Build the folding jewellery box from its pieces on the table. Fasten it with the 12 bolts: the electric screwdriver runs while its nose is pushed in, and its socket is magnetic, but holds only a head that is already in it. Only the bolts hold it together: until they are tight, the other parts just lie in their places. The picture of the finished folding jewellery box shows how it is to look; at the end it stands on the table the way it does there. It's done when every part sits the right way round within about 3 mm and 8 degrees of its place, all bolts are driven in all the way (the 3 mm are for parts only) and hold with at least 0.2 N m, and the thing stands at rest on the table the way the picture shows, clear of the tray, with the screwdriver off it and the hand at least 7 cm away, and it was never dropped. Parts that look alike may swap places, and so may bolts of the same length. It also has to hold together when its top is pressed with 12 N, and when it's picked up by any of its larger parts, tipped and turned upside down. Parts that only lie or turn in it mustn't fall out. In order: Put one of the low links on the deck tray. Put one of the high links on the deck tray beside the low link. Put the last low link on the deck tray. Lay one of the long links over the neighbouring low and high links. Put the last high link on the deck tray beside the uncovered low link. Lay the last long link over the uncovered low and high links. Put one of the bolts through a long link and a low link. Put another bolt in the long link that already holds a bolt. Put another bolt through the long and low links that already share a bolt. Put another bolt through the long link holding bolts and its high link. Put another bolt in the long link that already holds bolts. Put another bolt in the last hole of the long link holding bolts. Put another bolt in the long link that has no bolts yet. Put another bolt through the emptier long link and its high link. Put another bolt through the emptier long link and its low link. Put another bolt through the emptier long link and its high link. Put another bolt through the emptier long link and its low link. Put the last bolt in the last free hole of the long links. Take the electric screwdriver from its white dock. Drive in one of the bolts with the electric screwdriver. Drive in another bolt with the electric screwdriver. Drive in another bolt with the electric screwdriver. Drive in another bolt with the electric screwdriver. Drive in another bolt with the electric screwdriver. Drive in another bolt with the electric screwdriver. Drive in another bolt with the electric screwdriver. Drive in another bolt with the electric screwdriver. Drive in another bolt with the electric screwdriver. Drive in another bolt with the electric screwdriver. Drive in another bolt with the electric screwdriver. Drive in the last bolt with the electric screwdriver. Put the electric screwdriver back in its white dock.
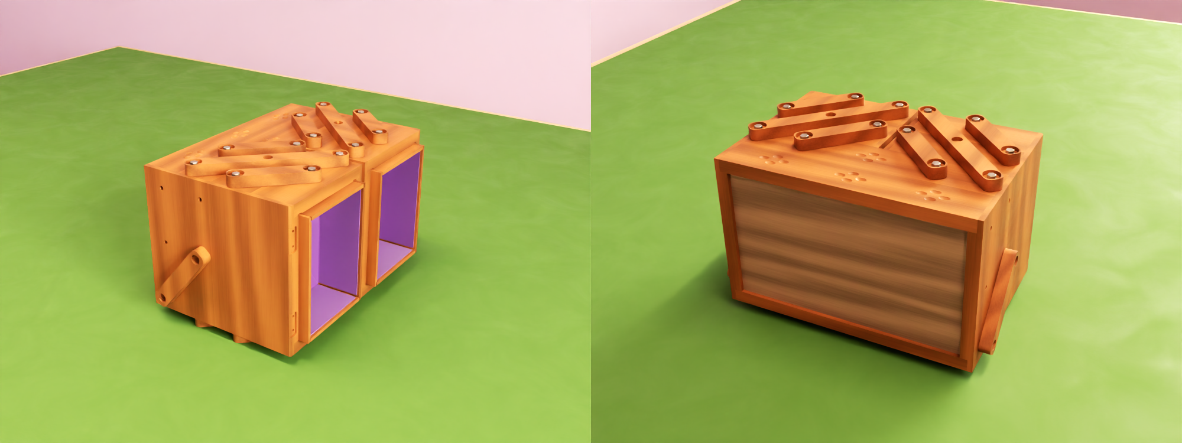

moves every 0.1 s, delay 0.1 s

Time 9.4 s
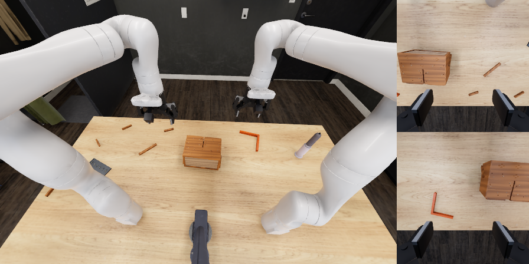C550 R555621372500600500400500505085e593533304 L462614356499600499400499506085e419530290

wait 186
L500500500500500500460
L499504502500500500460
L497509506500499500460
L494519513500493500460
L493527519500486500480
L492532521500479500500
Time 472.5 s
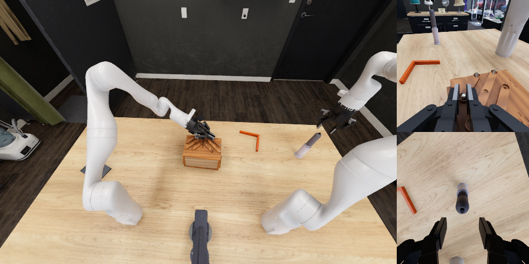C550 R657643372500600500584500446050e619539307 L519667379586536463461496408010e414576377

hold
hold
hold
hold
hold
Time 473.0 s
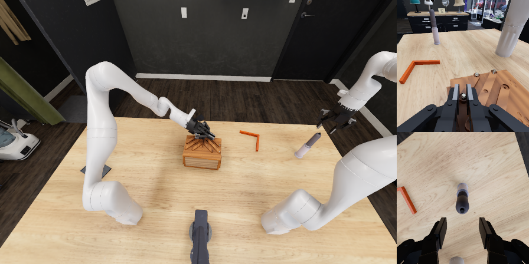C550 R657643372500600500584500446050e619539307 L519667379586536463461496408010e414576377

hold
hold
hold
hold
hold
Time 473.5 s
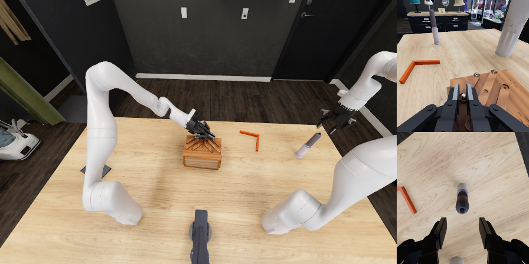C550 R657643372500600500584500446050e619539307 L519667379586536463461496408010e414576377

hold
hold
hold
L499497500
L497492501
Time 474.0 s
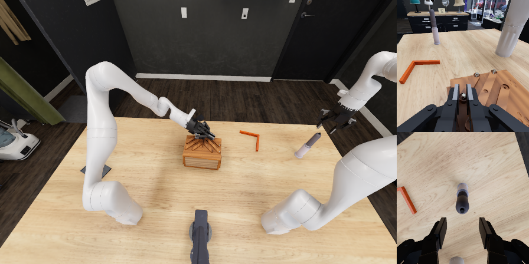C550 R657643372500600500584500446050e619539307 L519667378586536462461496408010e414576377

L488486503500500501500
L474483506499500502500e491482486
L461483509498499503500
L452487510496498506500
L447491510494497510500
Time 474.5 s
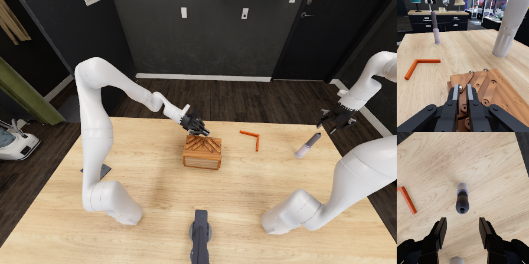C550 R657643372500600500584500446050e619539307 L507659381585538463463493407010e407567370

L444493509493496514500
L443495507492494516500
L443497504492493517500
L442500501492493517500e501480478
L443500497492492518500
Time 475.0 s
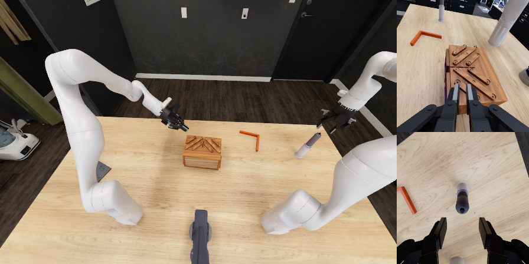C550 R656643372500600500584500446050e619539307 L477657385576555466477473406010e404555357

L443501494492491518500
L444501493493491517500
L442502493494491517500
L442501490494490517500
L442500488494489517500
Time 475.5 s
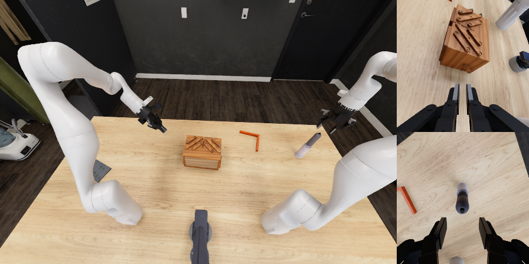C550 R657643372500600500584500446050e619539307 L447657382563572470504458409010e403547345

L443499487495488517500
L445499486496488517500
L445502483496488517500
L446505481496488516500
L446508481497487516500
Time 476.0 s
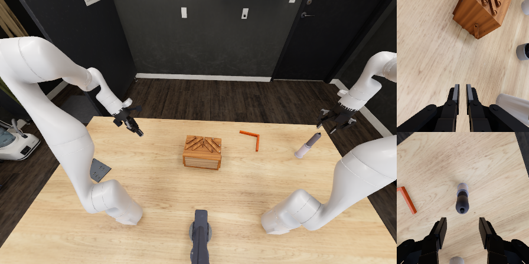C550 R657643372500600500584500446050e619539307 L418657374546586476537457417010e404540334

L446509481498486516500
L446512478499486516500
L449515477500486516500
L452520477501486516500
L456524477501486515500
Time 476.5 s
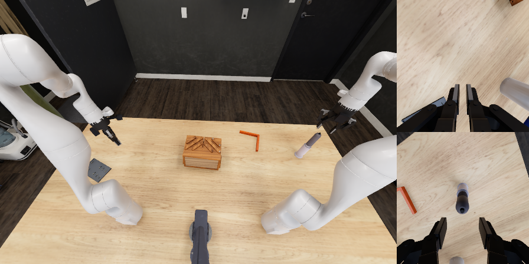C550 R657643372500600500584500446050e619539307 L390664363526595483567470432010e404537326

L458528474502485515500e503499497
L461530473502485514500
L465532473503486513500
L466533472503488512500
L466534471503490510500
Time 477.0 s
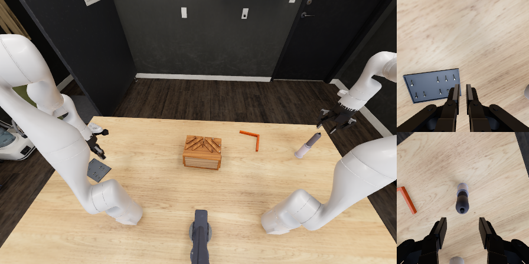C550 R657643372500600500584500446050e619539307 L370679349507599491587489452010e402538327

L468532473502493508500
L473527478501496505500
L481522485
L490517492
L496511497
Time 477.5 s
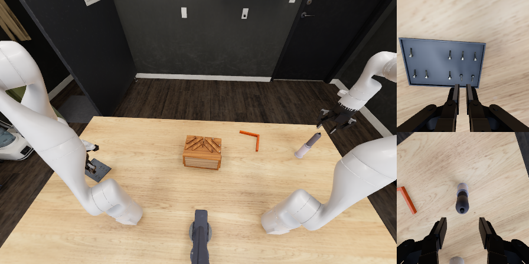C550 R657643372500600500584500446050e619539307 L356694338499600493591498460010e389544332

L499505499
hold
L500500500
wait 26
L501500501
L502502503
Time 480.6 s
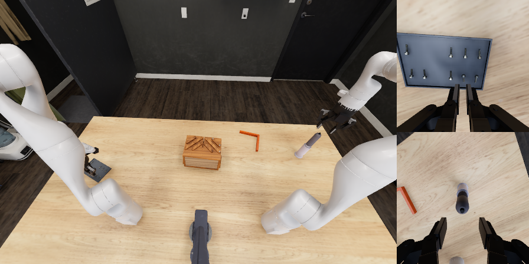C550 R657643372500600500584500446050e619539307 L356696338499600493591499460010e388544332

L503504507
L504507509
L504509509
L503510505
L502509502
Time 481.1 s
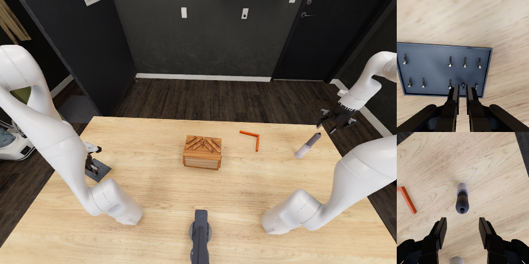C550 R656643372500600500584500446050e619539307 L357699341499600493591498460010e387547337

L501507500
L501506500
hold
L500502500
hold
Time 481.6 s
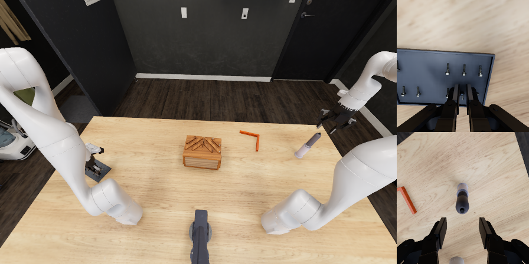C550 R657643372500600500584500446050e619539307 L358702341499600493591499460010e385548338

L500501500501500500490
hold
hold
hold
hold
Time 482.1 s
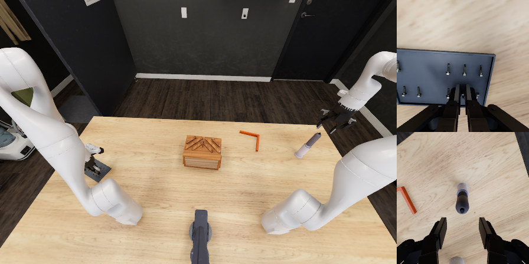C550 R657643372500600500584500446050e619539307 L358702342498600494591499459006e384548337

hold
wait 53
L500497500
L499492500
L503482505
L511473511499501499500
